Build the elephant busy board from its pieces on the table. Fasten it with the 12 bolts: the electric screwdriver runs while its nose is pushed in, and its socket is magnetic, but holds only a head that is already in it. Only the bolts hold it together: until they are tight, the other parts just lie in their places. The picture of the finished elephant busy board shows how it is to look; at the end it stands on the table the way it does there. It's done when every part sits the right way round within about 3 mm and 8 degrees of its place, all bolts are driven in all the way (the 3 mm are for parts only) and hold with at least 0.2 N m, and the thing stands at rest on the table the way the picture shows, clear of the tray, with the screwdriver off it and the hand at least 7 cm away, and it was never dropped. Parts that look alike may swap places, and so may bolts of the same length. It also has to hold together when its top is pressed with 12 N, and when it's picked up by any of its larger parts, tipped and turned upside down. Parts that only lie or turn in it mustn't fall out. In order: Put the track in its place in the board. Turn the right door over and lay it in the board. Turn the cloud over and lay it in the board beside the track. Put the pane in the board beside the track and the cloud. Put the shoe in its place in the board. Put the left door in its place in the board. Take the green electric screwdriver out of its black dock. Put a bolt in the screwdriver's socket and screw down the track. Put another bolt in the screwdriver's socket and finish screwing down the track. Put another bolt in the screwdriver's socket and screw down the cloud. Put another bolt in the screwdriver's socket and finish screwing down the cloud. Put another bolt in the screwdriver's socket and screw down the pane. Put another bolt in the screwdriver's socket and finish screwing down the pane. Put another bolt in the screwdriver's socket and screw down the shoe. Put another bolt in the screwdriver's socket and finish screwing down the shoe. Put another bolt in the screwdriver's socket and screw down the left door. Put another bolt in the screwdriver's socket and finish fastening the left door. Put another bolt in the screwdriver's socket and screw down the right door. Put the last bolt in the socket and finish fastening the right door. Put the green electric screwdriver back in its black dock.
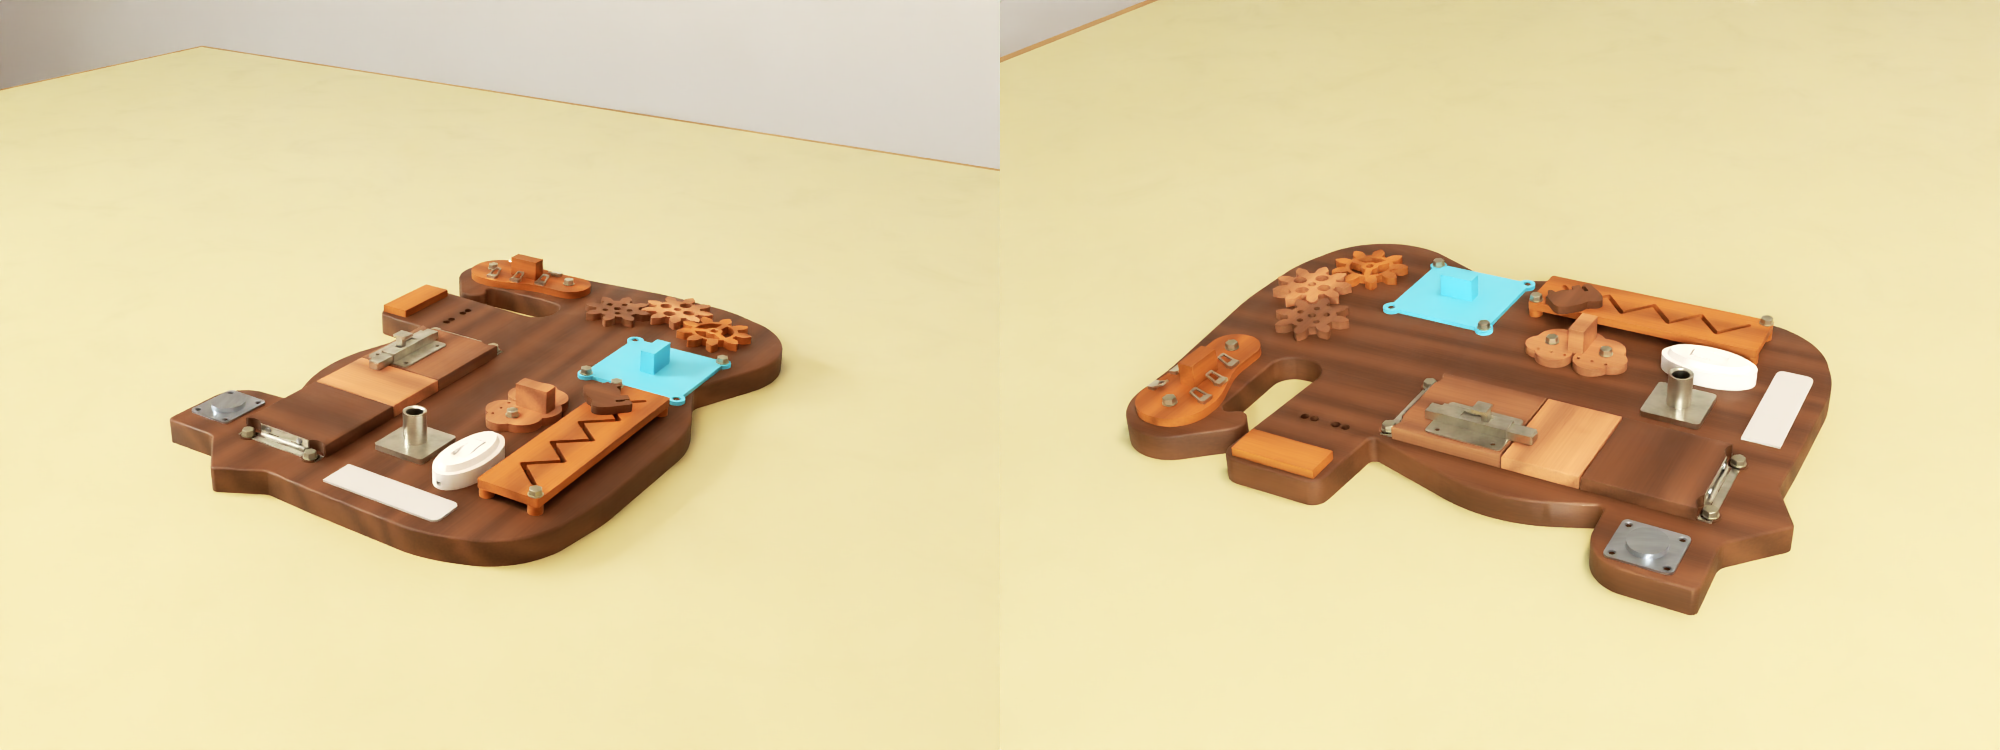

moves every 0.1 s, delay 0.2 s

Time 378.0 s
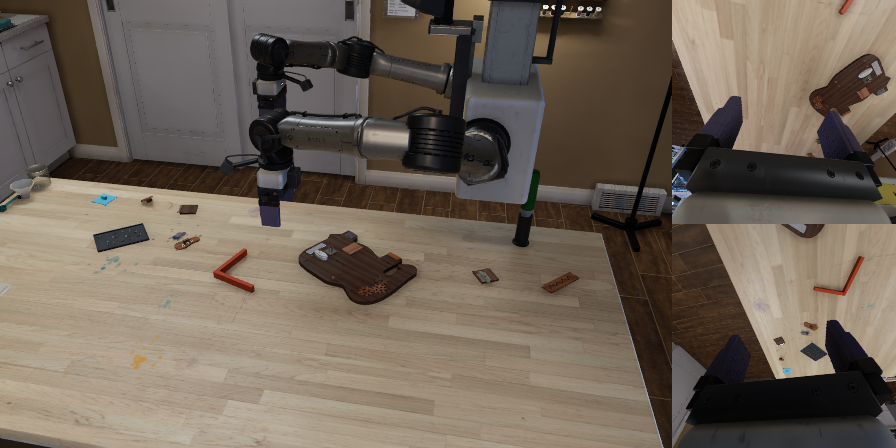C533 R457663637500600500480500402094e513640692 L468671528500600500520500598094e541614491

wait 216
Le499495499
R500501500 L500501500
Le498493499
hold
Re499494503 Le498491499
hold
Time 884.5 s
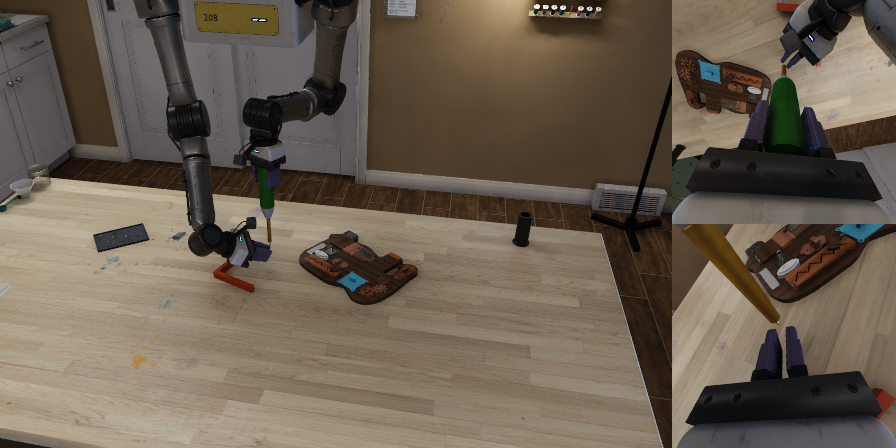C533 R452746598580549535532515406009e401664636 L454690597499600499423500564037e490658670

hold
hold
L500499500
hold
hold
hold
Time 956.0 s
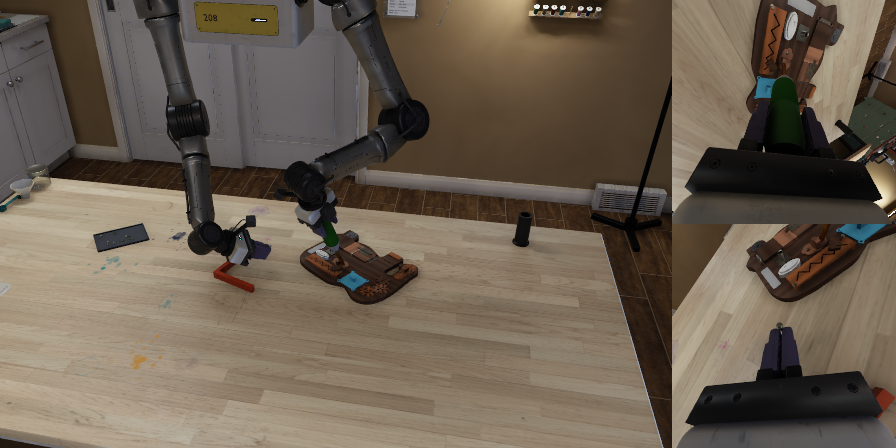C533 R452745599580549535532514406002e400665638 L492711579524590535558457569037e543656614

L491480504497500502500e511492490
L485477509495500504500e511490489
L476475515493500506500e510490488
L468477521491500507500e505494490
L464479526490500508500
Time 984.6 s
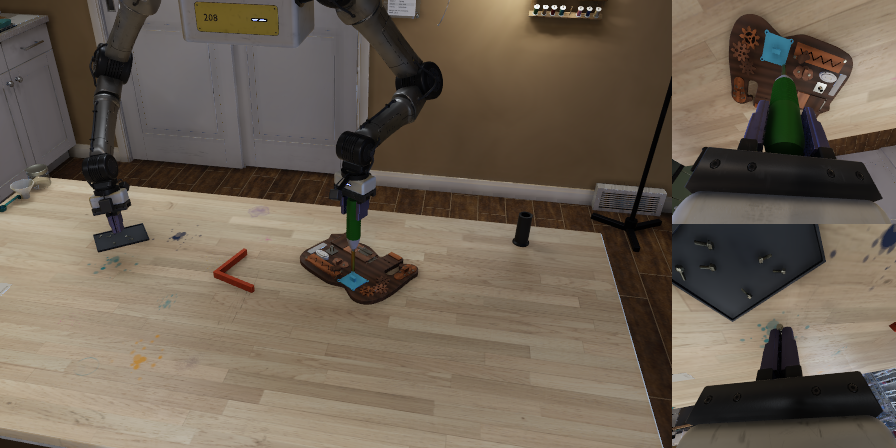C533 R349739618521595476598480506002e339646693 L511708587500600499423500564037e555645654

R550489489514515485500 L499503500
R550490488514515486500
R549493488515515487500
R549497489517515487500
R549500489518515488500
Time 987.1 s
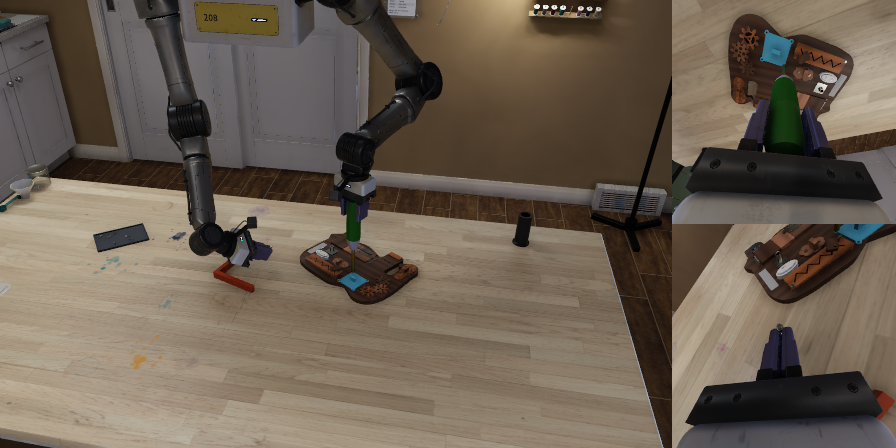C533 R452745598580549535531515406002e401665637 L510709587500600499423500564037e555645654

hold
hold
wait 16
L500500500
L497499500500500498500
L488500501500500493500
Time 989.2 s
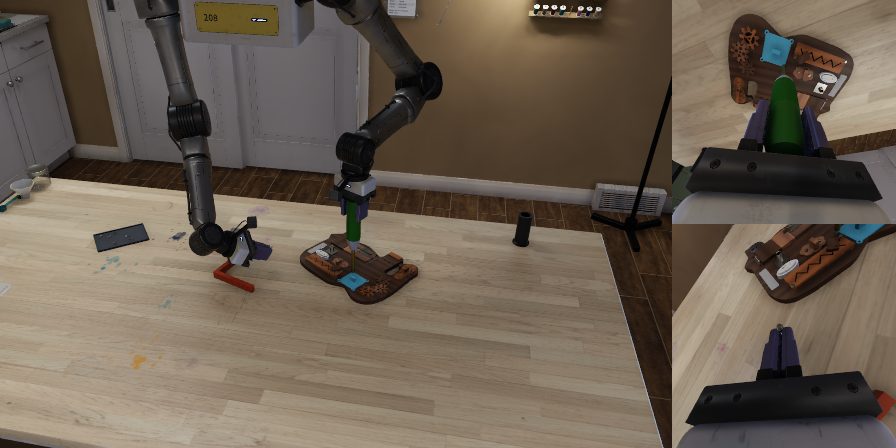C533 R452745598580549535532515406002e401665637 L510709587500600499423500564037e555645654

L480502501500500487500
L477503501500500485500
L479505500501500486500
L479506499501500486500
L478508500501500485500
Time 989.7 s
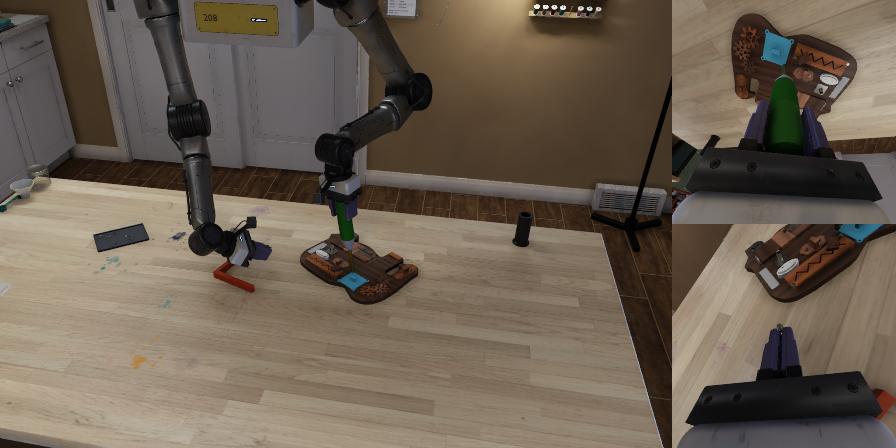C533 R452745598580549535532515406002e401665637 L502709587519598499425515564037e544654649

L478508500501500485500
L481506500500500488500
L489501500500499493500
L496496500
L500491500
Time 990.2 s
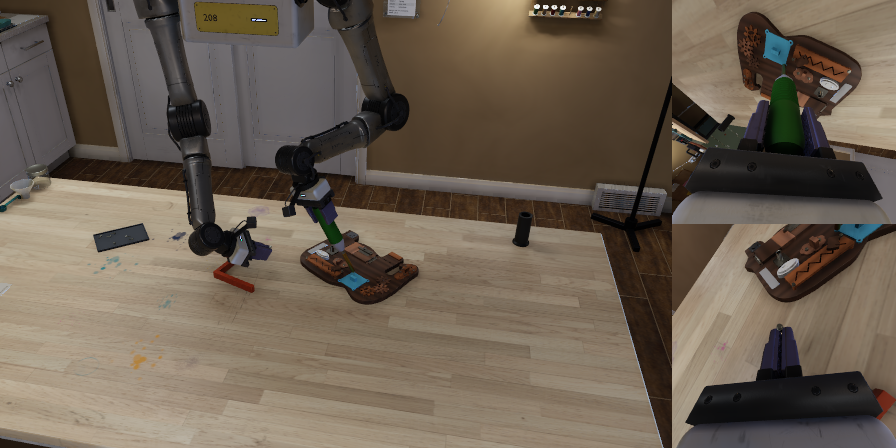C533 R452745598580549535532515406002e401665637 L491712587543590500431533564037e530661643

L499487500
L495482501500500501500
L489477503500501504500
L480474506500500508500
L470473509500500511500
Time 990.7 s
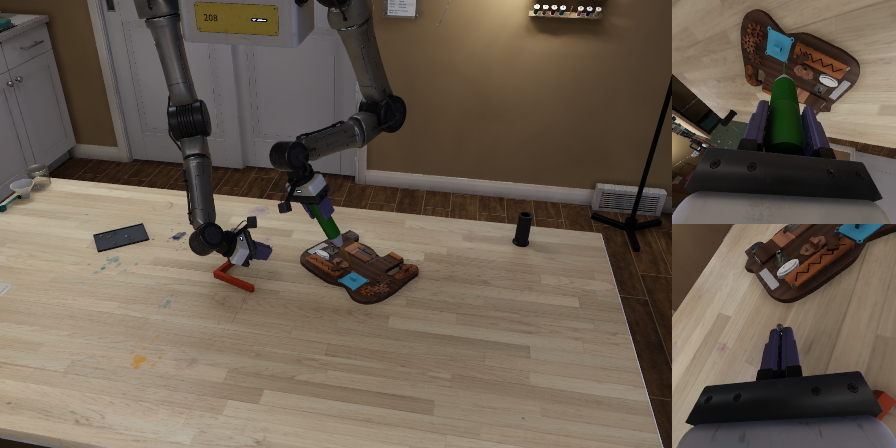C533 R452745598580549535532515406002e401665637 L489706587542591500430532564037e530661643

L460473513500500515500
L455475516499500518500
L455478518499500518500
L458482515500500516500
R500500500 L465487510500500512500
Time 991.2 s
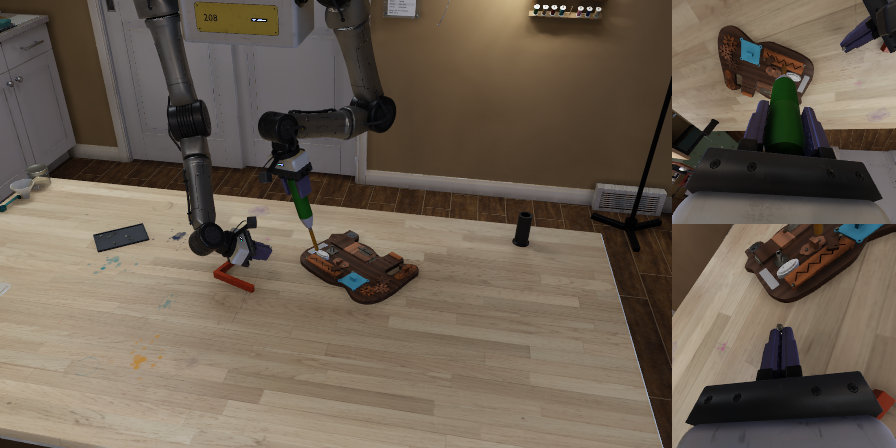C533 R452745598580549535532515406002e401665637 L471693594517599499424514563037e520663650

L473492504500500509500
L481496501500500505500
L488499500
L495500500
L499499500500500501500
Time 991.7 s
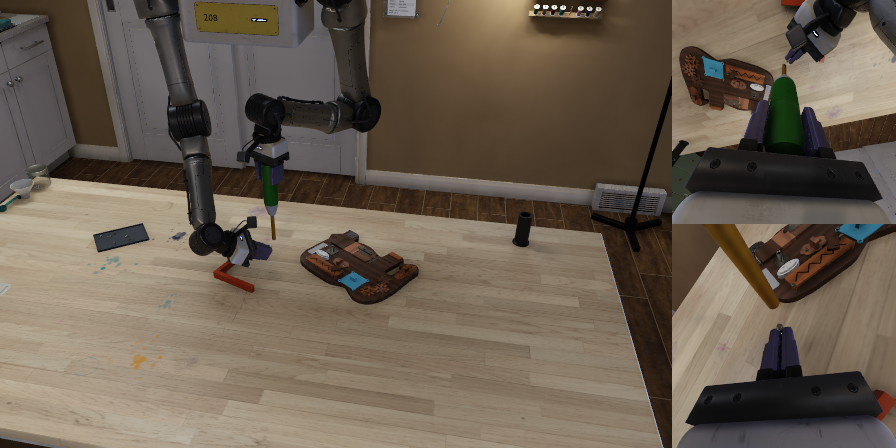C533 R452745598580549535532515406002e401665637 L456688597500600499423501564037e512664652

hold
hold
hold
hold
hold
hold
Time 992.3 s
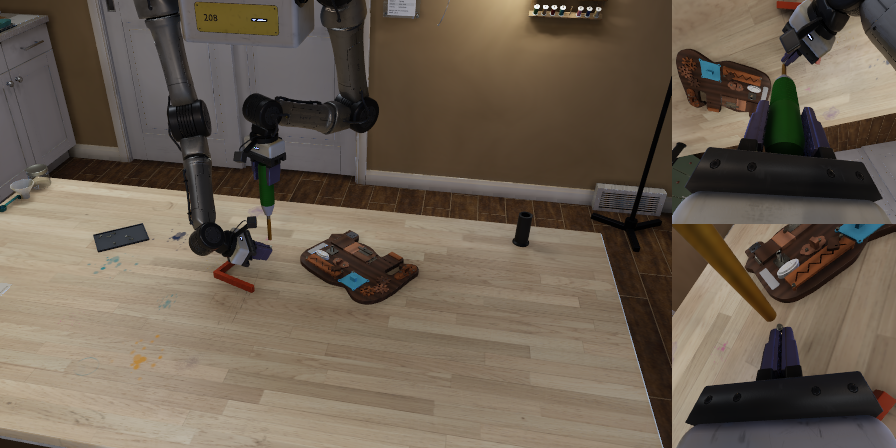C533 R452745598580549535532515406002e401665637 L455688597499600499423500564037e512664652

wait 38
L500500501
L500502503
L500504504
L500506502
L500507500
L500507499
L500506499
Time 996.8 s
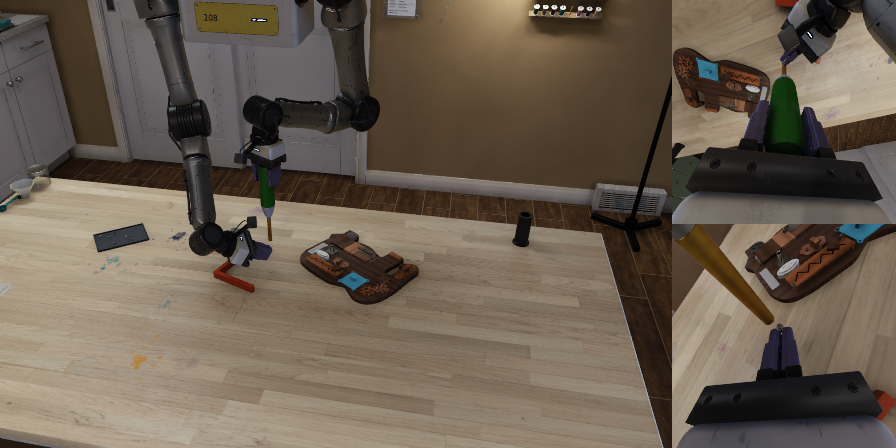C533 R452745598580549535532515406002e401665637 L455691598499600499423500564037e513663653

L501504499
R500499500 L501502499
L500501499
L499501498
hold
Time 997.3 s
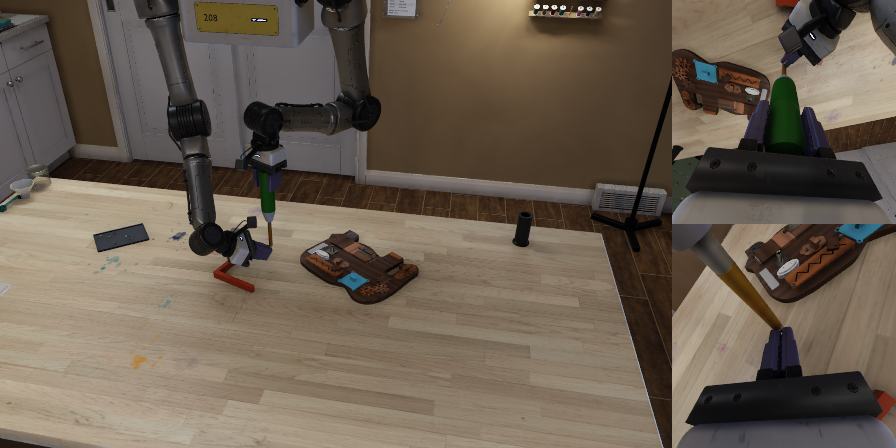C533 R452745598580549535532515406002e401665637 L455694598499600499423500564037e514663653

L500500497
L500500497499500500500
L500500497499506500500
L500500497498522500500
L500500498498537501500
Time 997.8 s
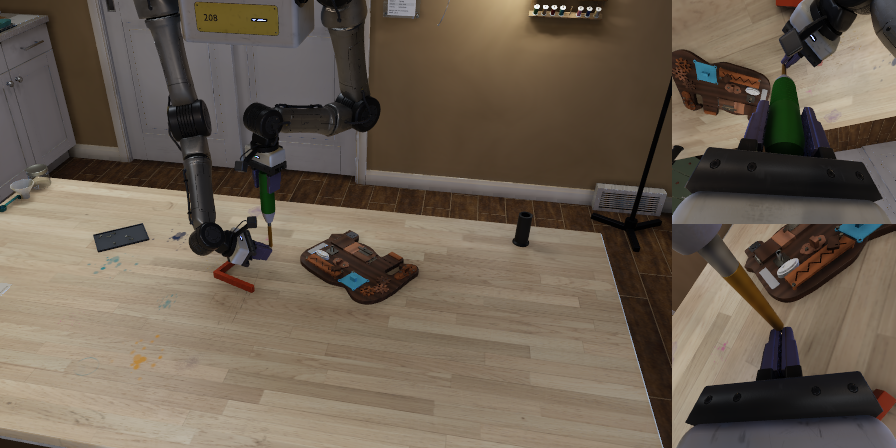C533 R452745598580549534531515406002e401665637 L455694597500600500423500564037e514664651

L500500498498543501500
L498500498498543501500
L498501498498543501500
L499500498499543501500
L499500499499544501500
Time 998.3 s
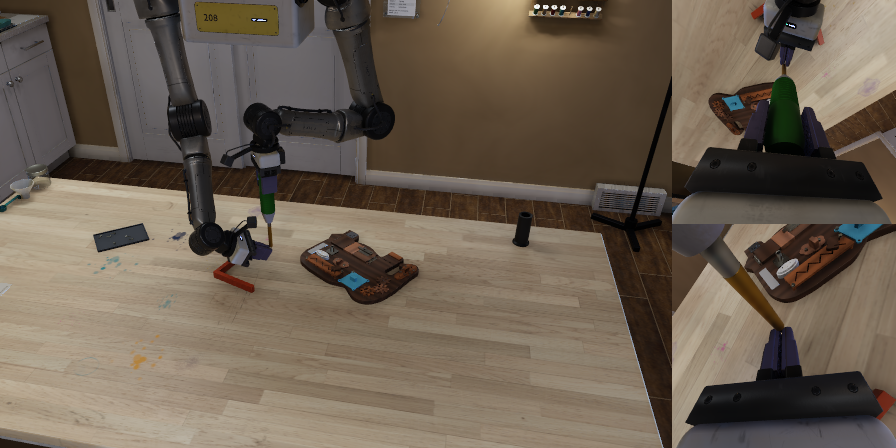C533 R452745598580549534531515406002e401665637 L454694597500600501479499598037e525664634

L499500499498544501500
L499500499498543502500
L500499499499536501500
L499499499499520501500
L499499500
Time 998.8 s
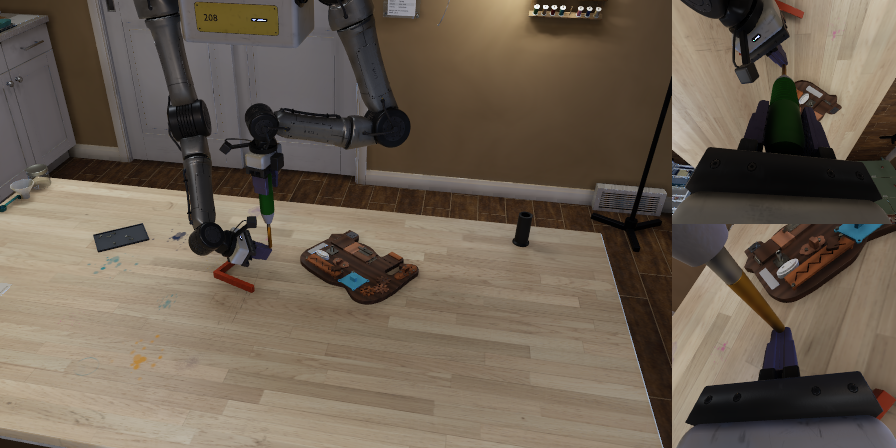C533 R452745598580549534531515406000e401665637 L454695596499600501554499584037e533660616

L499499500498501501500
hold
hold
R500500500
hold
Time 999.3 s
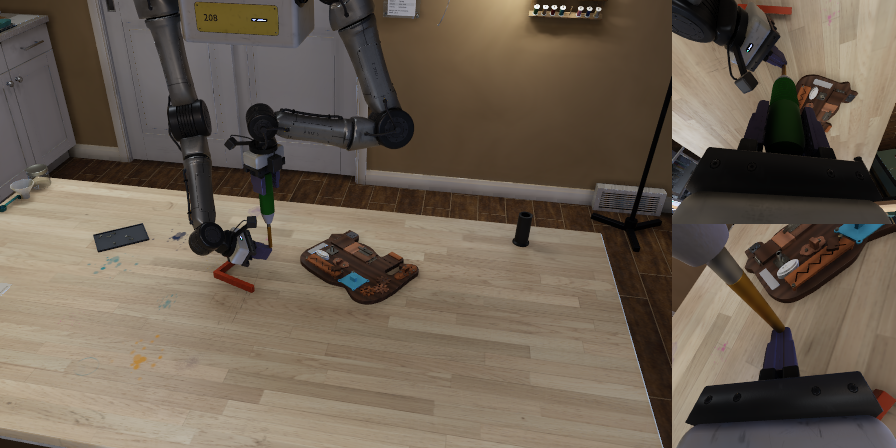C533 R452745598580549534531515406000e401665637 L454695596500600501564499577037e533660614

L500499499
hold
hold
hold
hold
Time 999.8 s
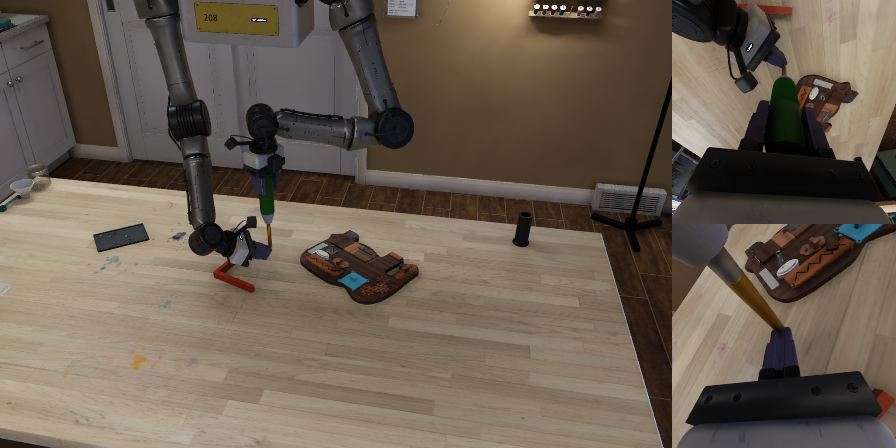C533 R452745598580549534531515406000e401665637 L454695596499600501563500577037e533660614

hold
hold
hold
hold
hold
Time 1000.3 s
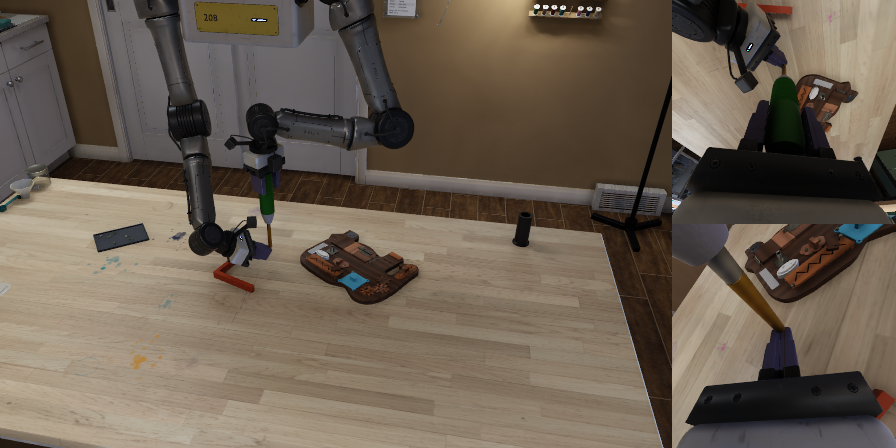C533 R452745598580549535531515406000e401665637 L454695596500600501563499577037e533660614

hold
hold
hold
hold
hold
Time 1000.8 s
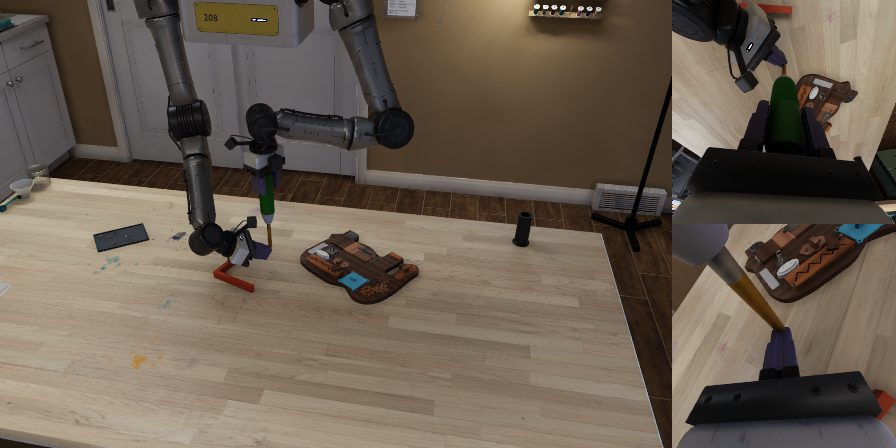C533 R452745598580549535531515406000e401665637 L454695596500600501563500577037e533660614

hold
hold
R501501500500500500514
R501501500500500500509
R500500500
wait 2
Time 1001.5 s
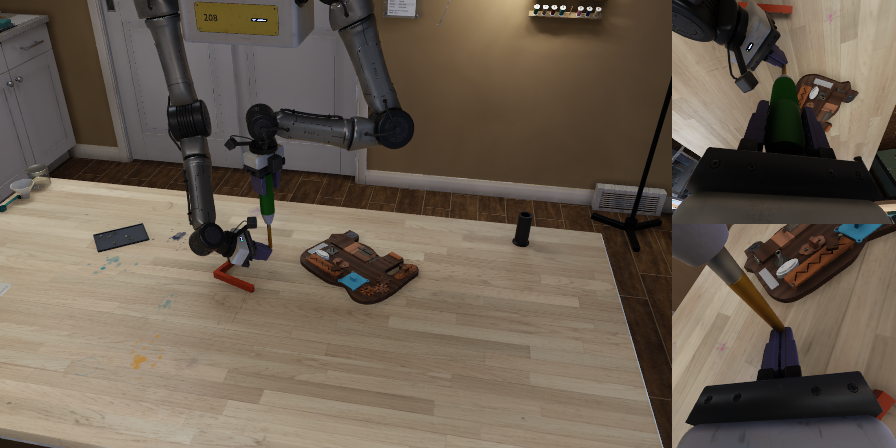C533 R452746598580549534531515406001e401665637 L454695596500600501563500577037e533660614

hold
L500498500
R500500500 L500496500
L500493500
L500491501
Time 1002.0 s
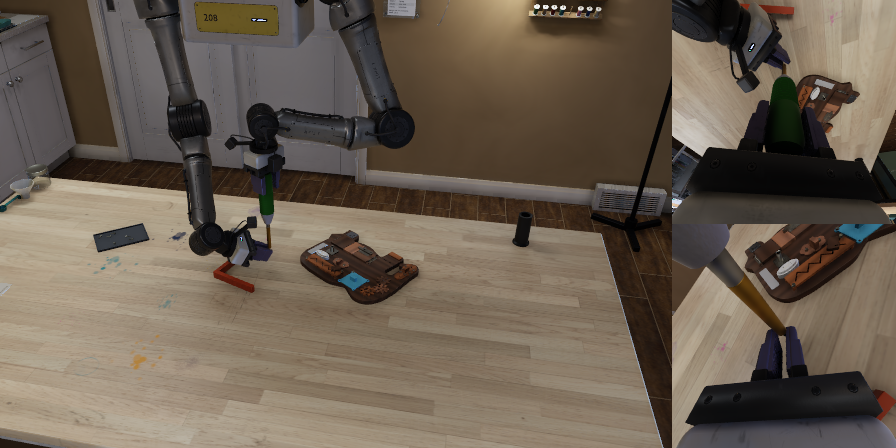C533 R452745598580549535531515406009e401665637 L454694596499600500563501577037e534660614

L500490500e497501502
L500489500
L501491500
L501495500
hold
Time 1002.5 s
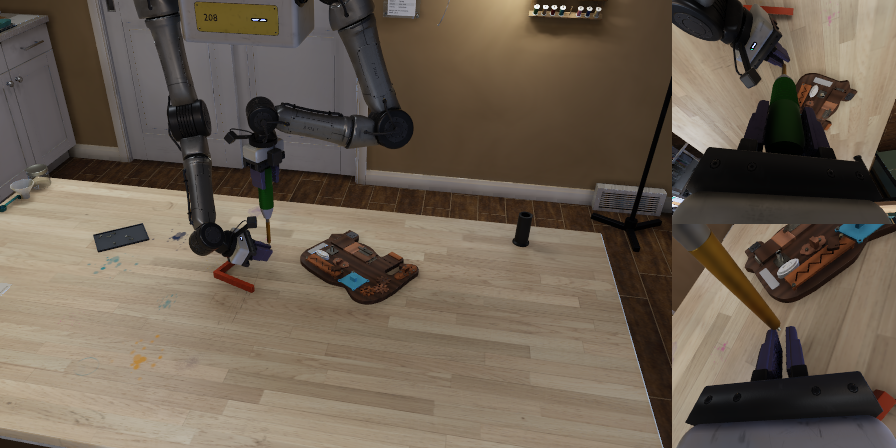C533 R452746598580549535531515406009e401664637 L454690596499600500563501577037e533660615

hold
hold
hold
hold
hold
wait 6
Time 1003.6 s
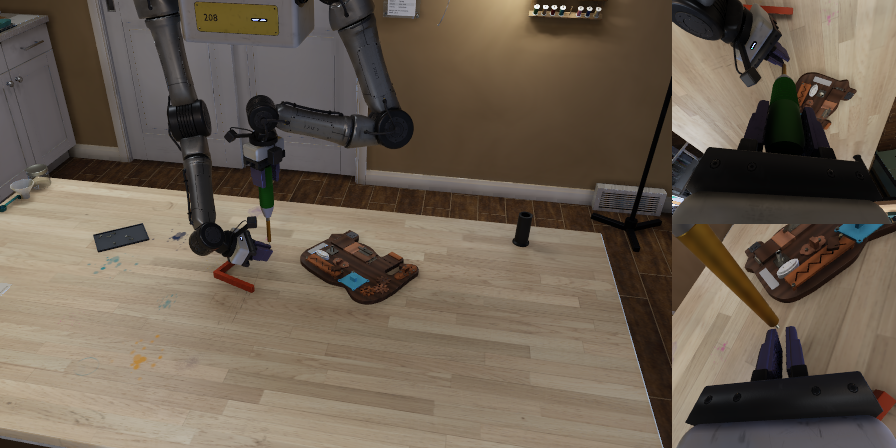C533 R452746598580549535531515406009e401664637 L454690596499600500563501577037e533660615

hold
hold
hold
hold
hold
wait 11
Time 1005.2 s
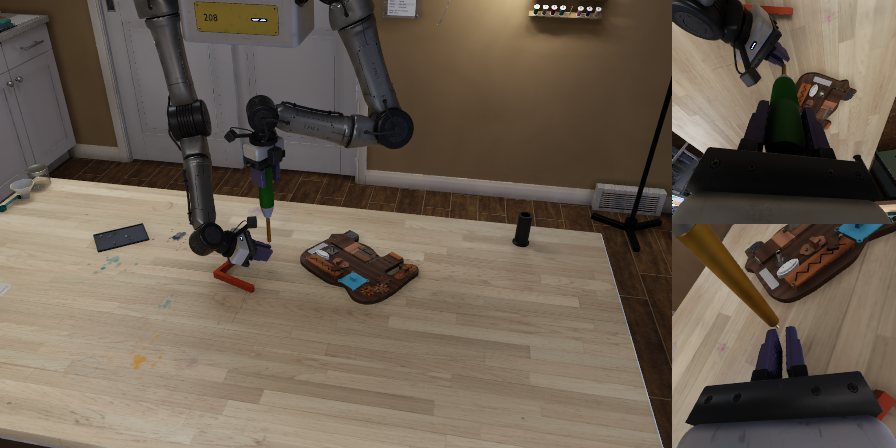C533 R452746598580549535531515406009e401664637 L454690596499600500563501577037e533660615

hold
hold
hold
hold
hold
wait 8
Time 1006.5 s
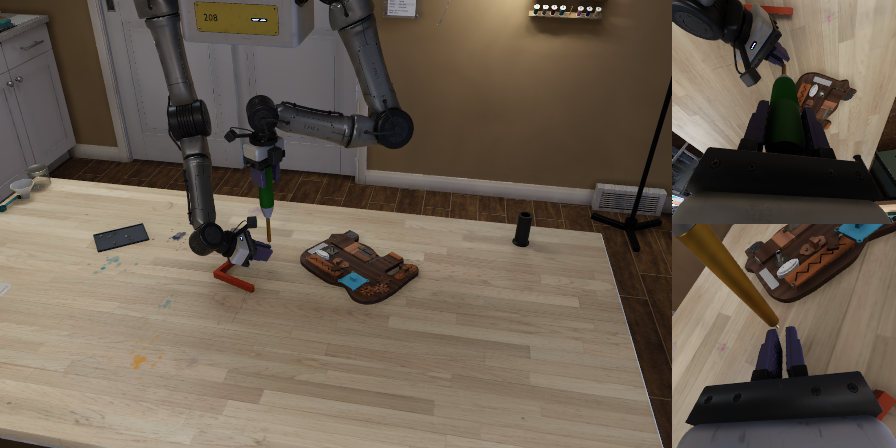C533 R452746598580549535531515406009e401664637 L454690596499600500563501577037e533660615

hold
hold
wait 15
L501499499
R497499499 L505499497
R492497497501500500500 L511499494
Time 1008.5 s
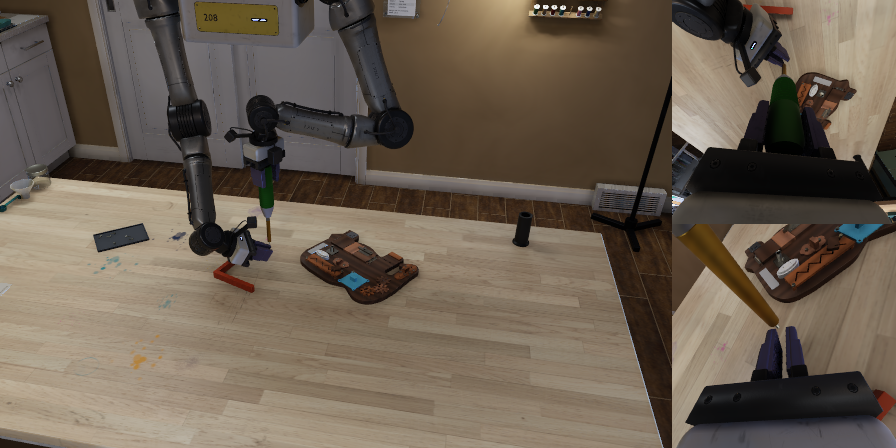C533 R452746598580549535531515406009e401664637 L454690596499600500563501577037e533660614

R483496497502500503500e488503507 L522501489
R475496498503501506517 L532504484
R465497506505503510500 L539507479
R457498511508504514500 L542507476500500499500
R451499516509505518500 L545506476
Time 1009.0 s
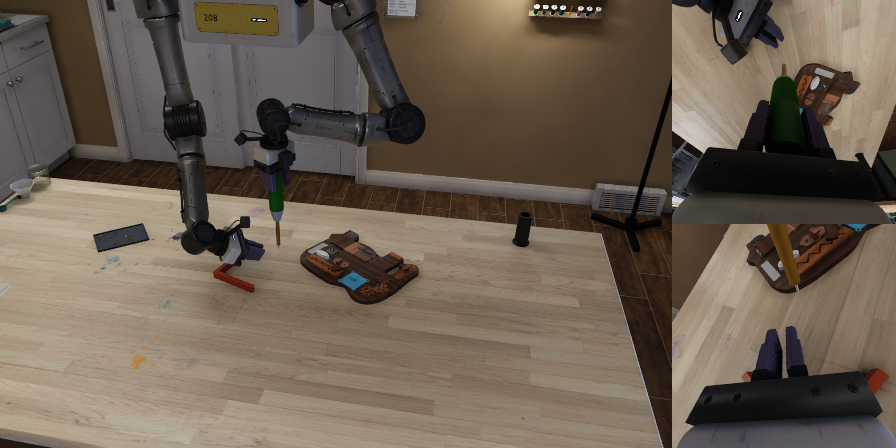C533 R444744597578552535529520406009e395666642 L465691591498600500563501577037e546654613

R449499516509506520500 L547505478
R450500518509507520500 L549504478
R450501517509508520500 L549504477e534467499
R449501517508509521500 L546506475
R448502516507509521500 L542508477
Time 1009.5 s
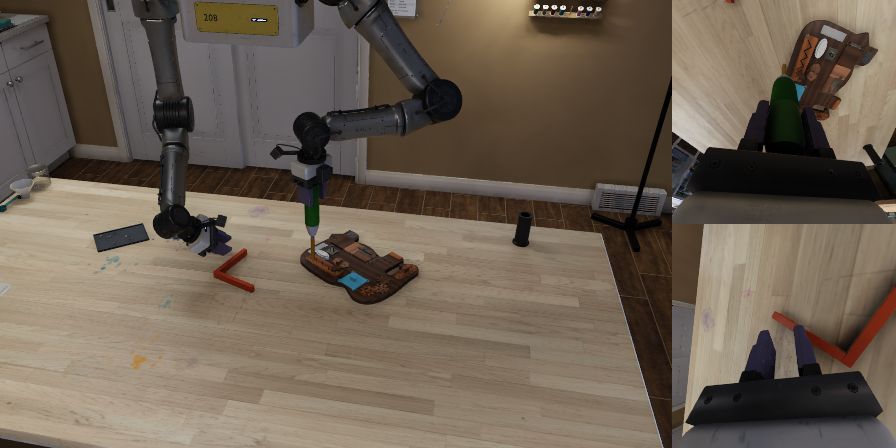C533 R418743605560570537509541409026e383667658 L489695579499600500563501577037e566637611

R448501516506509521500 L536508480
R450500514505509520500 L528508484
R450499515504510520500 L518508491
R450499517503511521500e482494520 L509507496
R449498518502511521500 L503503499
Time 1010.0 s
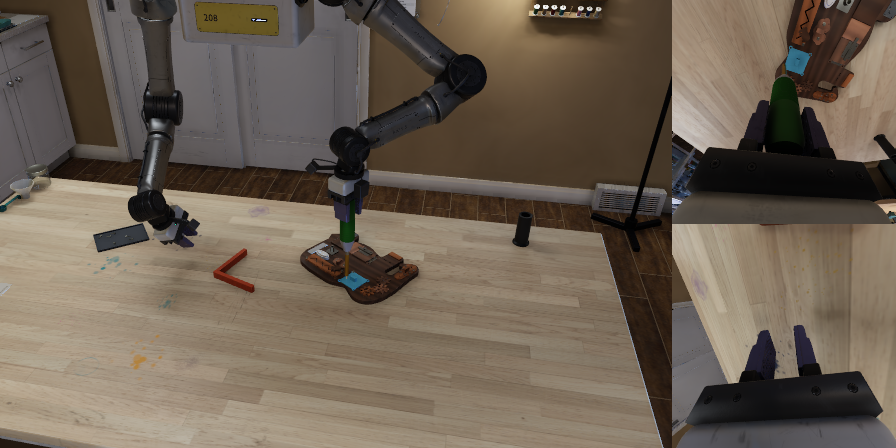C533 R391743613537585538476548416026e374666669 L508700569499600500563501577037e574627610

R449498517502511520500
R448499516501512520500
R447501516499512521500
R447501516498512521500e487493516
R448500515497512520500
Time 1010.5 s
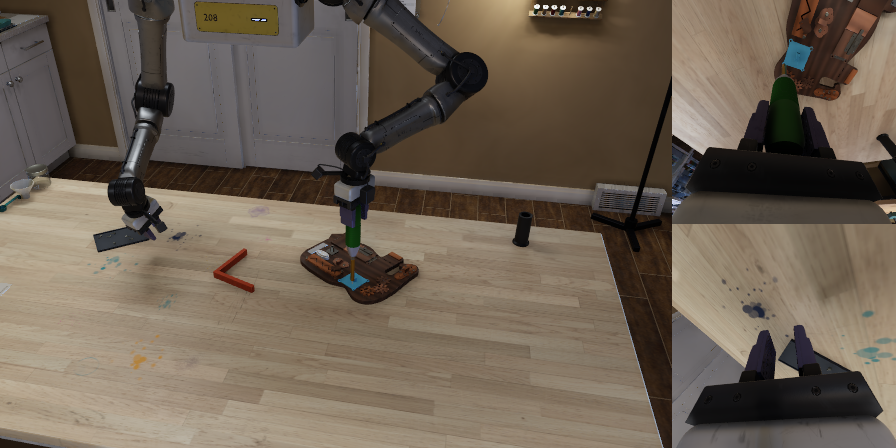C533 R364743622511593535443535426026e366662679 L510701568499600500563500577037e574627610

R450501514497511519500
R456503514497510517500
R466507510497508513500
R476510505497506509500
R487510502498503506500e497500497
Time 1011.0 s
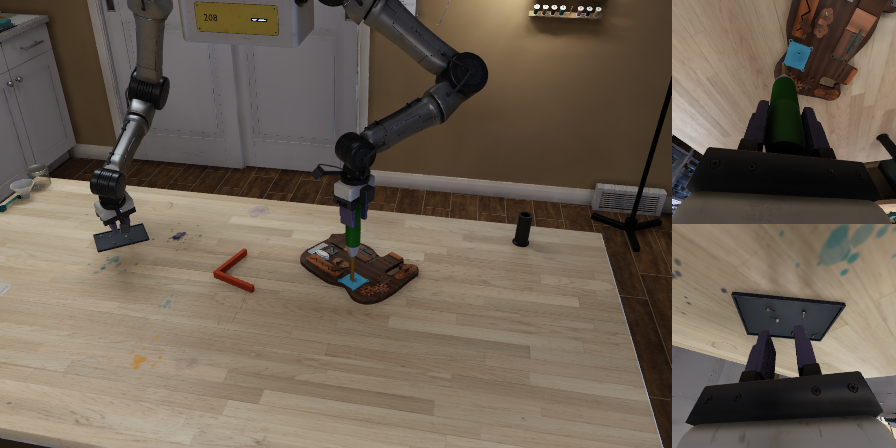C533 R338744630486594530421508439026e362660684 L509701569499600500563500577037e574627610

R496507501
R499504500
hold
R501500499500501500500
R501500500
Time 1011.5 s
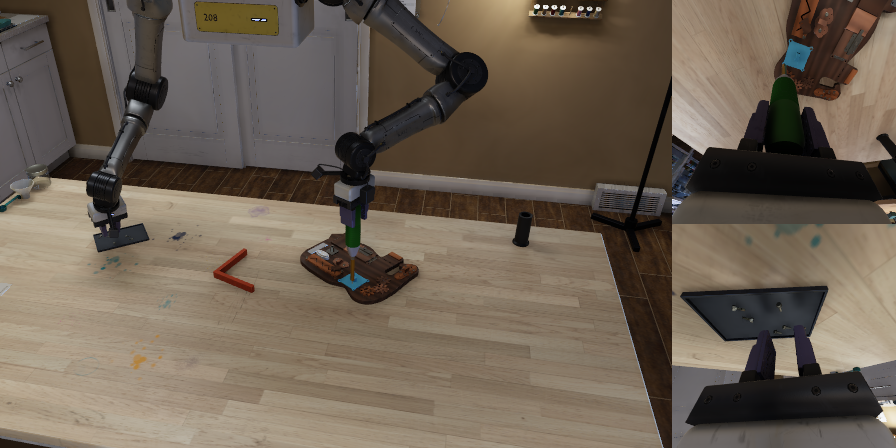C533 R333747631480594529419501442026e361660683 L509701569499600500563500577037e574627610

R501500500500500500500
hold
R500500500
hold
hold
hold
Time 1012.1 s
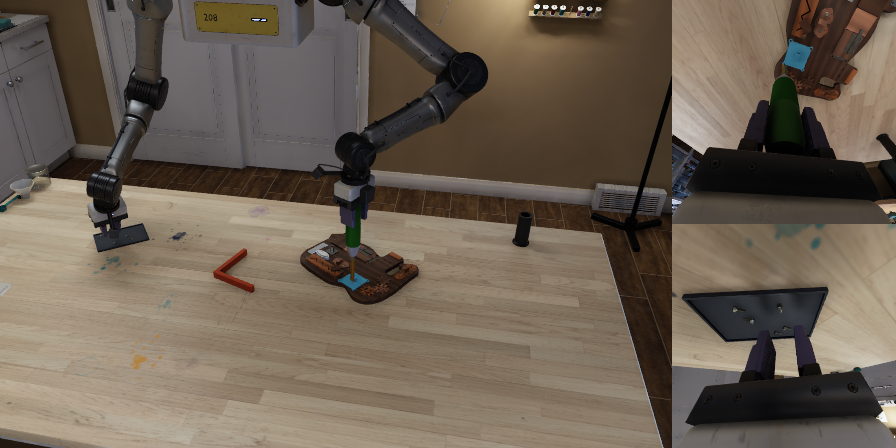C533 R333747631480594529418501442026e362660683 L509701568499600500563500577037e574627610

hold
hold
hold
hold
hold
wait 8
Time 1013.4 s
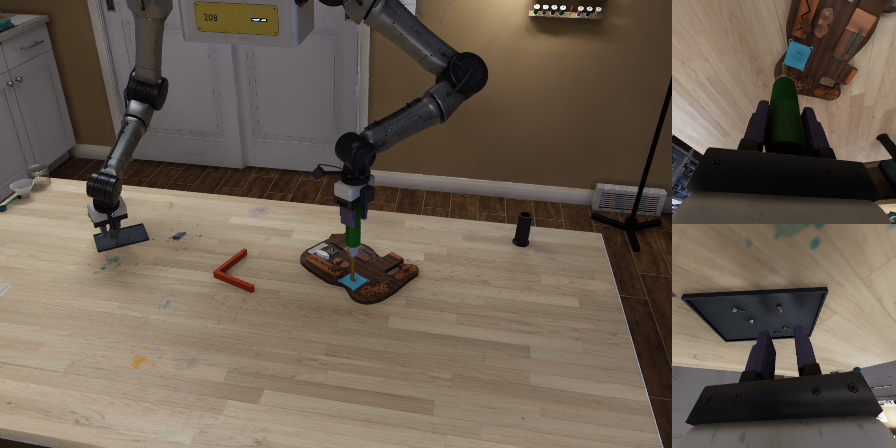C533 R333747631480594529418501442026e362660683 L509701568499600500563500577037e574627610

hold
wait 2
R500502499500499500483 L501499499
R498506498500495500500 L501501498
R496510497500493500500 L501502498
R497512499 L500504499
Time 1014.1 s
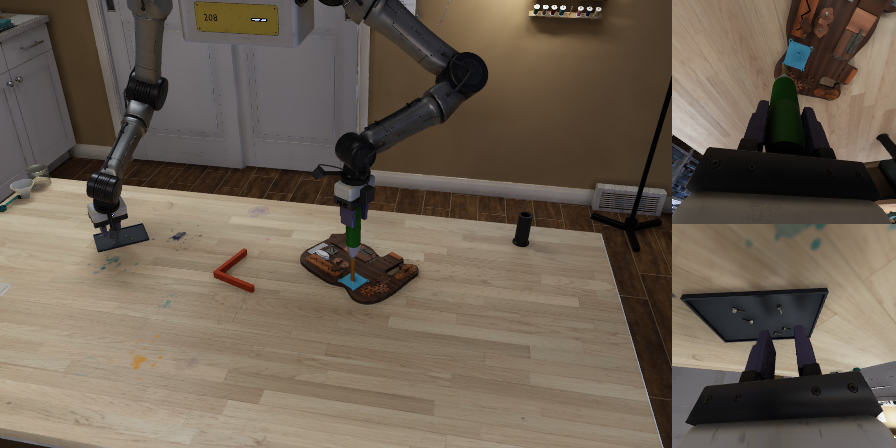C533 R333749630480594528420501440026e361660682 L510702568499600500563500577037e574627610

R500512500 L501505500
R502510500 L501505500
R501507500 L501504500
R501505501 L500502499
R501504501500500500492 L500501500
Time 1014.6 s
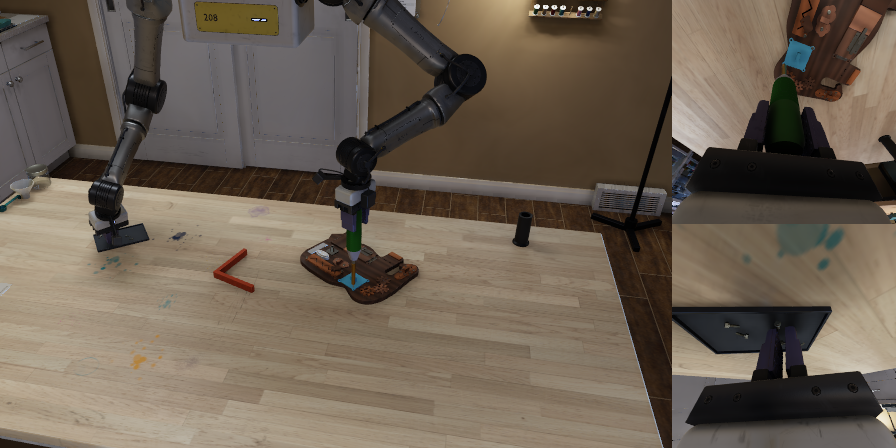C533 R332754630479594528422501437008e361661679 L510705568499600500563500577037e573628611

L500501500
L500501500
L501501500
L501501500
R500501500
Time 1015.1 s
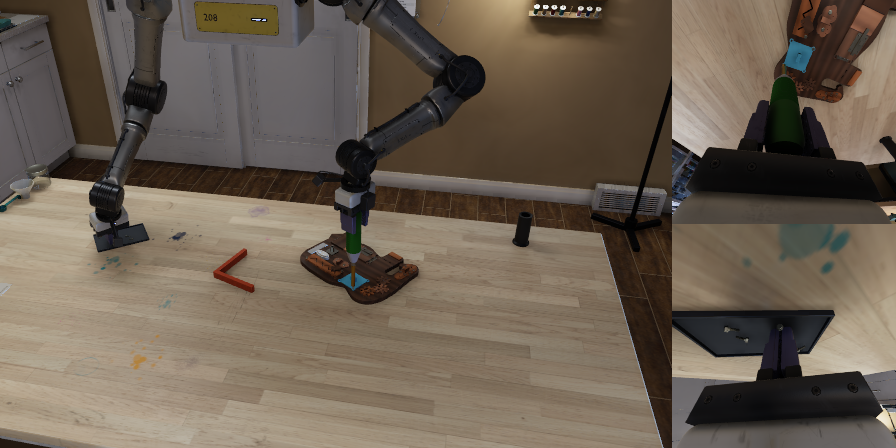C533 R332755630478594528422501437002e362661679 L510706568499600500563500577037e573629611

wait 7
L501498500
L501496500
L500496500
L500496499
hold
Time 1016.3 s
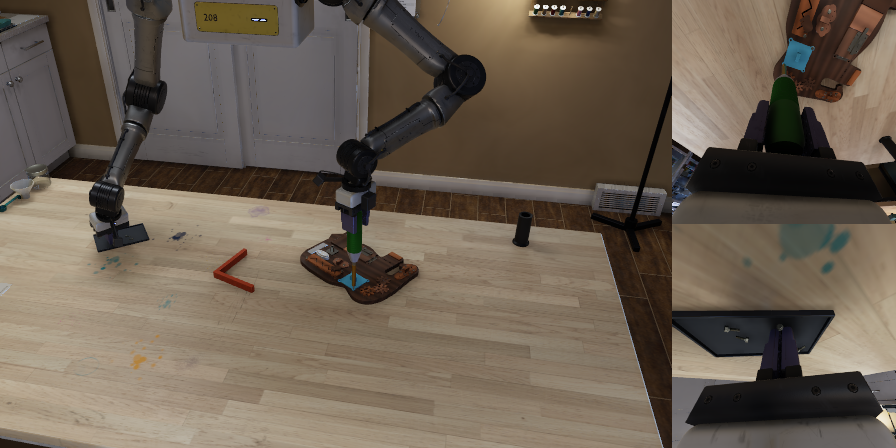C533 R332755630479594528423501437002e362661679 L510705568499600500563500577037e574628611

hold
hold
hold
L500498500
hold
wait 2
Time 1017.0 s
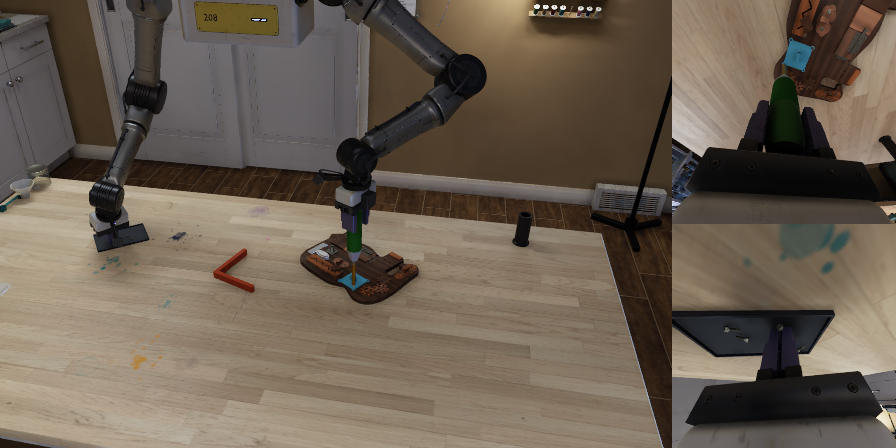C533 R332755630479594528422501437002e362661679 L510704568499600500563500577037e574628611

hold
hold
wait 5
L500499499
hold
L500500499
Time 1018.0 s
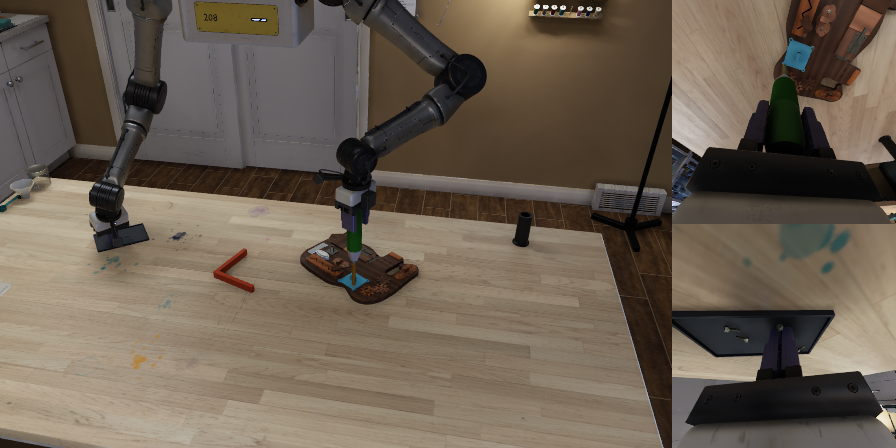C533 R332755630479594528422501437002e362661679 L510704568499600500563500577037e574628611

L500501499
L499501499
L500501500
L500501500
L501501500
